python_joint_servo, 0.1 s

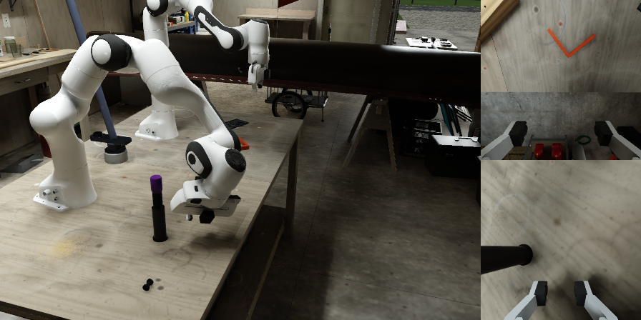R joints 9 37 -21 107 18 72 31, 569 -440 828, -50 17 -85, 72 63 -30, 31. L joints 4 -4 4 127 0 58 8, 570 283 1072, 0 0 -100, 0 100 0, 80. Camera 1007 -1458 1511, -26 88 -40, 96 29 2
right.servo_j([0.159, 0.654, -0.371, 1.863, 0.308, 1.254, 0.542])
right.gripper.move(0.031)
left.servo_j([0.073, -0.077, 0.075, 2.213, 0.007, 1.005, 0.144])
left.gripper.move(0.080)

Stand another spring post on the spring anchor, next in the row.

right.servo_j([0.130, 0.642, -0.410, 1.919, 0.339, 1.110, 0.567])
